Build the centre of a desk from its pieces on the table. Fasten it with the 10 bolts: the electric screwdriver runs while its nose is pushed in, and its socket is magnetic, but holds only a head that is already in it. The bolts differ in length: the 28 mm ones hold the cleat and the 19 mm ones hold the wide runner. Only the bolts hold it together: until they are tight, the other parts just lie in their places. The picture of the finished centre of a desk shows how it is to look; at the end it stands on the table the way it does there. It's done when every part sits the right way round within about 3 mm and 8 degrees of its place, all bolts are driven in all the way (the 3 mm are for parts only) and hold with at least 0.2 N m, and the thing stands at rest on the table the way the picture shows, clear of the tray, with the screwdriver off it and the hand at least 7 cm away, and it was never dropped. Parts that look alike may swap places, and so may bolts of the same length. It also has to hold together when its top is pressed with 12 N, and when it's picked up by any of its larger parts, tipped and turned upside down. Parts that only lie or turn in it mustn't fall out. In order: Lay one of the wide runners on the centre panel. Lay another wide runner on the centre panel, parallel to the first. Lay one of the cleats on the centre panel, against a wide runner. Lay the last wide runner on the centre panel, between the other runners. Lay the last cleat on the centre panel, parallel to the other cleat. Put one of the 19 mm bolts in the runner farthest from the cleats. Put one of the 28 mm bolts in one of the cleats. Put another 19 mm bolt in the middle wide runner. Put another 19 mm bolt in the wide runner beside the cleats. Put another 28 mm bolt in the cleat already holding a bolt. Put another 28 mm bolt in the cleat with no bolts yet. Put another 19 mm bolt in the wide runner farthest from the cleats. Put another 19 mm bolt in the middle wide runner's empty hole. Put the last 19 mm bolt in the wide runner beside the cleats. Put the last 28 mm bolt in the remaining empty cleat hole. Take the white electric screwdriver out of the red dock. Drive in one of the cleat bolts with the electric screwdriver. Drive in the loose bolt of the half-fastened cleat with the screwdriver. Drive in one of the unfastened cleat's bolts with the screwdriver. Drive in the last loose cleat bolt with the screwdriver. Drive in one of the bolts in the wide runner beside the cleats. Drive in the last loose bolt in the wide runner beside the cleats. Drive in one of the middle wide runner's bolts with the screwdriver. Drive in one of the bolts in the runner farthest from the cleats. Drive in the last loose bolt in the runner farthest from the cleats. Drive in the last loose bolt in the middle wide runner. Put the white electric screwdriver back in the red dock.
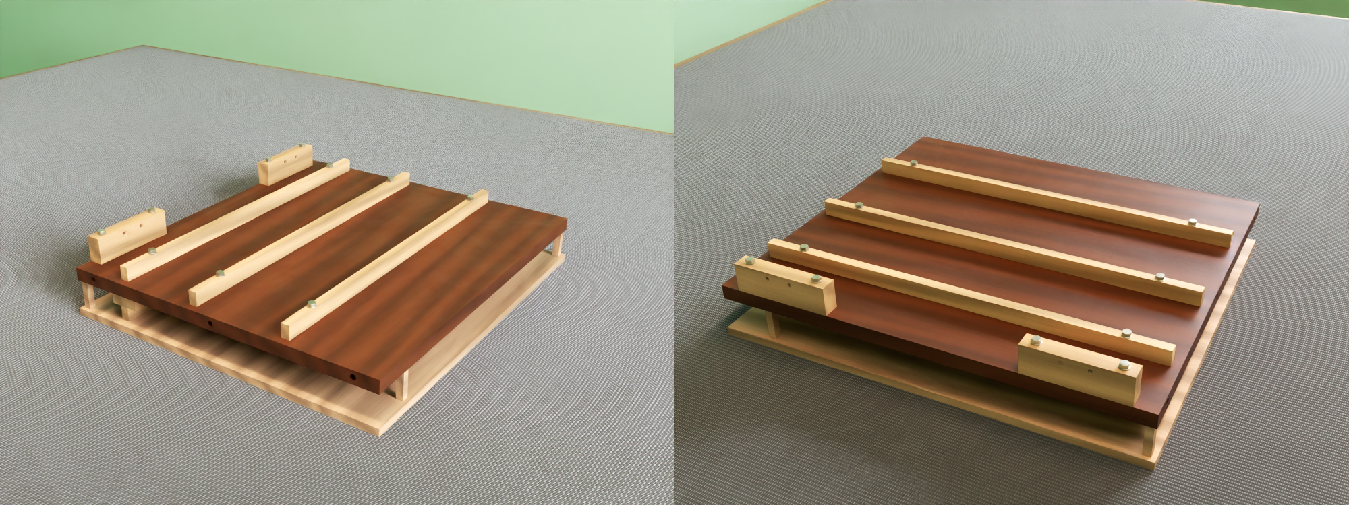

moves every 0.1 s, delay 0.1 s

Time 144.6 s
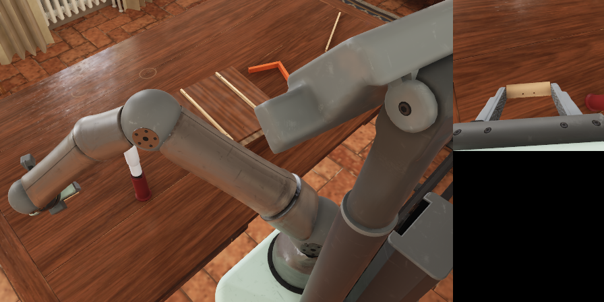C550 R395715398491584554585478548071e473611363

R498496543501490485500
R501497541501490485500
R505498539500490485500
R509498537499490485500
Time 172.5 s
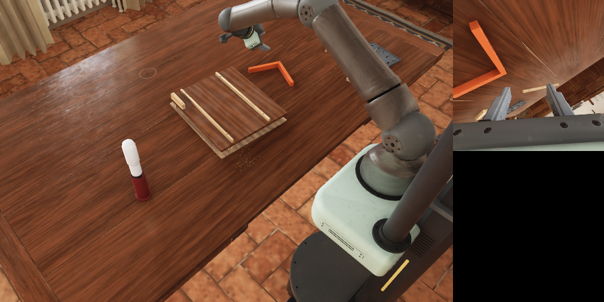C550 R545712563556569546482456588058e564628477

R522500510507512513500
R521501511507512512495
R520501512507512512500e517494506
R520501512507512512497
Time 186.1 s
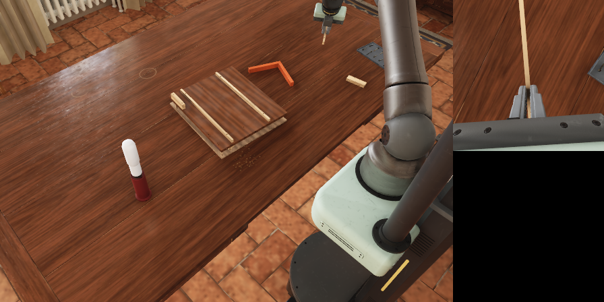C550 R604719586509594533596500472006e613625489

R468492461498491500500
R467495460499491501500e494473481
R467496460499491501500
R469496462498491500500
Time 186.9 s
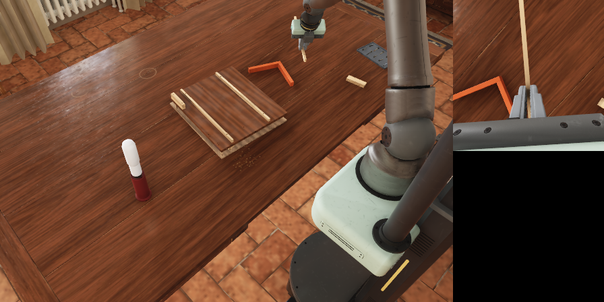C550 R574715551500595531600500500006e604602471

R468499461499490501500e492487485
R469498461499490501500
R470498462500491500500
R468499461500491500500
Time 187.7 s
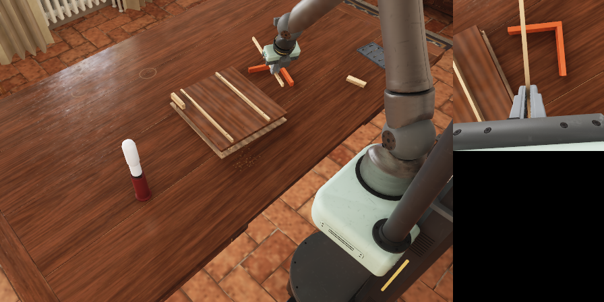C550 R544714515490595530595500530006e591590454

R468499461500490501500
R467499461501490500500
R466499462501491500500
R467500461501491501500
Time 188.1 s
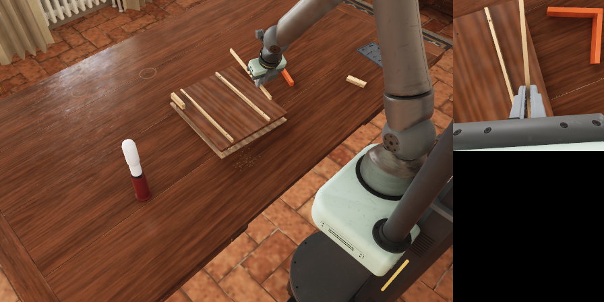C550 R530713500486594529590500543006e586588448

R469503461501491501500
R469507464501492500500
R472511469500493500500
R480515477500494501500
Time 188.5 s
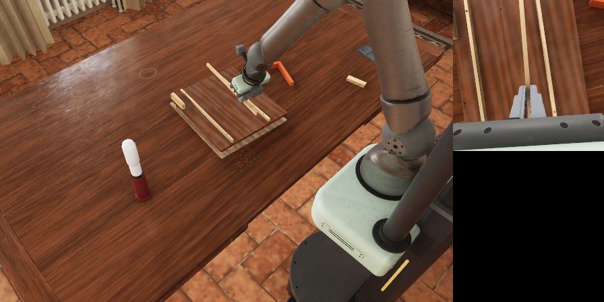C550 R516715483481594529584500554006e577588441

R488517484501496501500
R494518492
R498516498500499500500
R499511500
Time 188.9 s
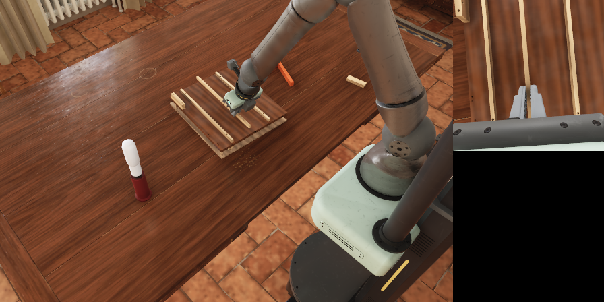C550 R511723478479594528581500558006e567591438

R500507500
hold
R500502500
hold
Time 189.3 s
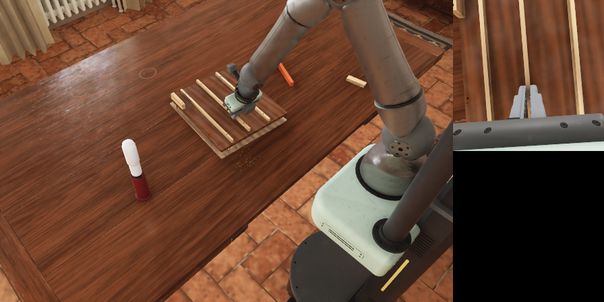C550 R511726478479594528581501558006e564593438

R500500500
hold
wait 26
R501502500
hold
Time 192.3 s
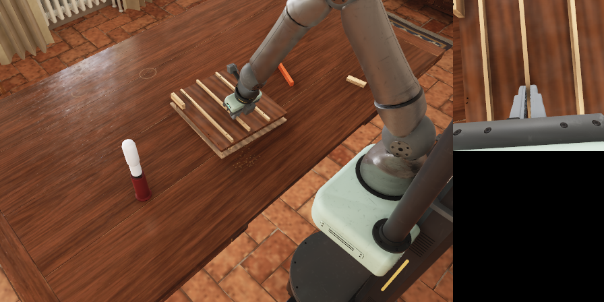C550 R511726478479594528581501558006e564593437

R500502499
R500502499
R500502500
R500501501
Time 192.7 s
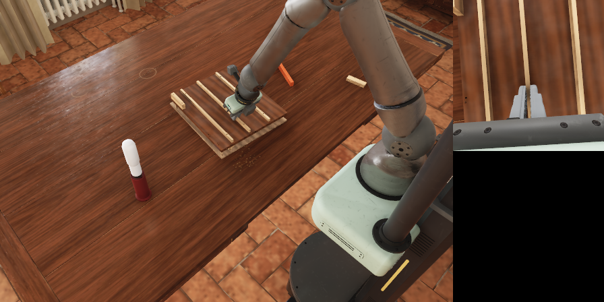C550 R511727477479594528581500559006e563594437

hold
R500500500
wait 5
R500500500500500500515
R500500500500500500514
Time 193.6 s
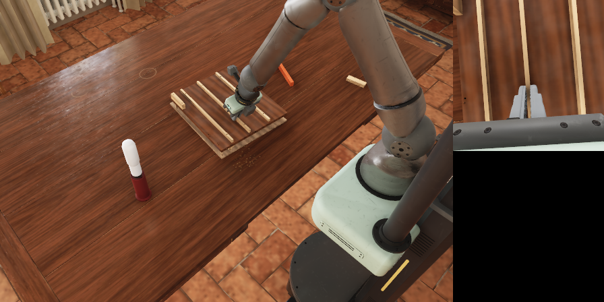C550 R512727478479594528581501558014e563594437

hold
hold
R500498500
R500493499e508496503
R501486498
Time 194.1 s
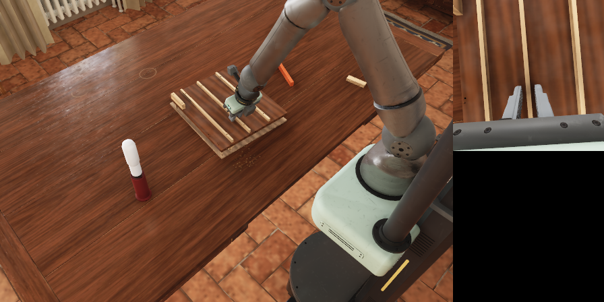C550 R511727478479594528581501558020e563594437

R501479498
R501477499
R501479499
R500486499
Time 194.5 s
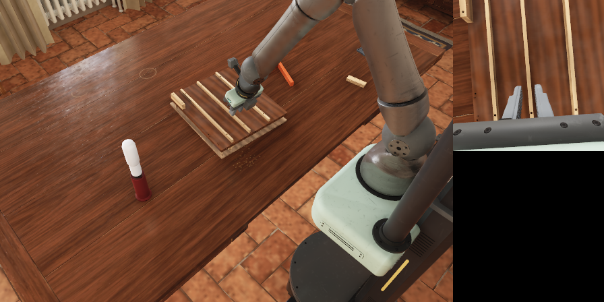C550 R512718477479594528581500558020e571589438

R500494500
hold
hold
hold
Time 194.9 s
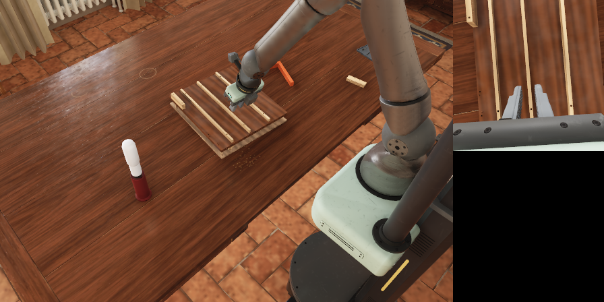C550 R512715477479594528581500558020e574588437

hold
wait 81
R501500500500500500506
R507498503500502500500
R515496507499505500511
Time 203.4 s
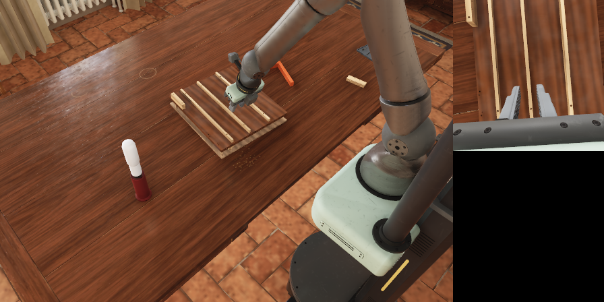C550 R513715477479594528581500558026e574588437

R524494511497508500500
R532494515497510500510
R539495520497512500500
R542496522496513500506
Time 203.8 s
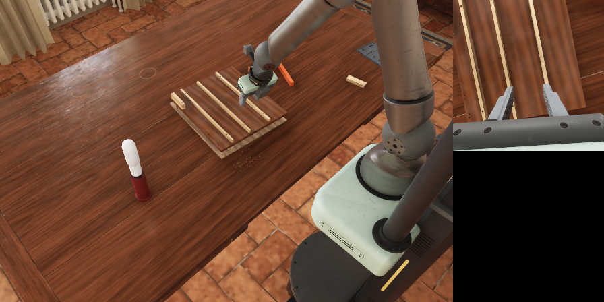C550 R525712482483595527588503547047e581585438

R545498523496514500500
R546501522496514500505e524497509
R545502522496514500500
R545501523497515500505
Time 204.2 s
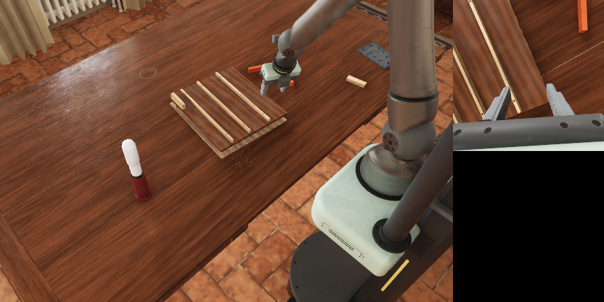C550 R545712492488596524596505526058e591583441

R544501521497515500500
R544501521497515499506
R544501522498514499500
R543501521498514499505
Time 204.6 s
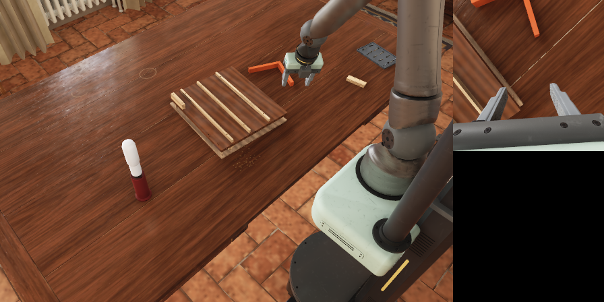C550 R565712502494597522600506503069e600583444

R544502521498515499500
R544502522498515499505
R544501522498515499500e518505511
R543501523499515499506
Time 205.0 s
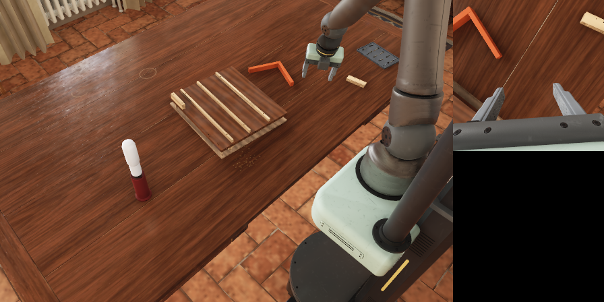C550 R587713512500598519597504478079e608585448

R544502523499515499500
R543503522499514499504
R544505521499514499500
R543507520499514499500
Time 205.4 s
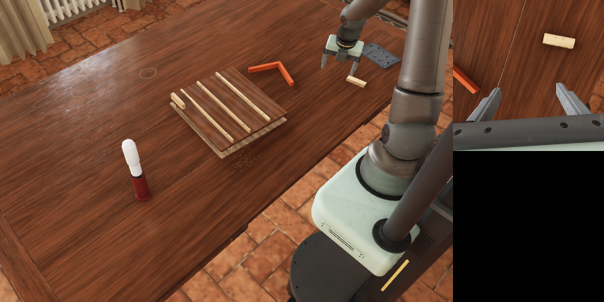C550 R607714522505598517590503456089e614588454

R539513519500513498500
R534518517500511498500
R526522513500509499500
R520522509500507499504
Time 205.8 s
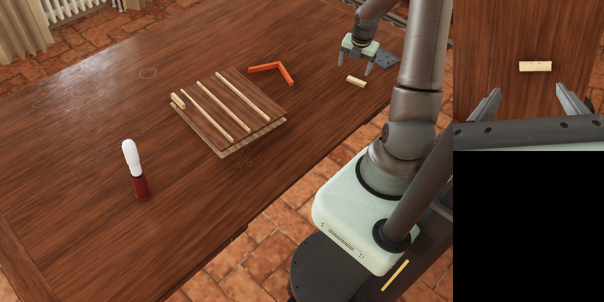C550 R622722529510598514581501441089e618594463

R513516506500504499500
R507510504501502500497
R503505502501501500500
R501502501
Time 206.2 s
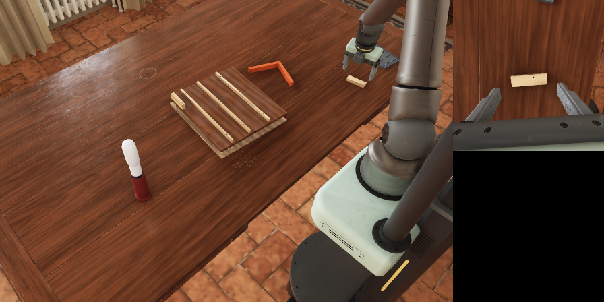C550 R626727531511598514578501438090e619598467

hold
hold
R500500500
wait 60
R500500500498500501500
R500499500496500503500
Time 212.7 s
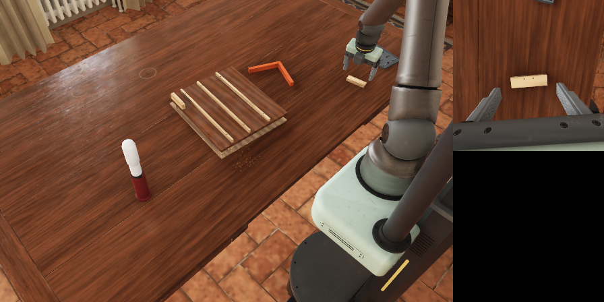C550 R626727531511598514578500438090e619598467

R501498500494500505500
R501497500491500507500
R500498501488500509500
R500499501487500510500e527516510
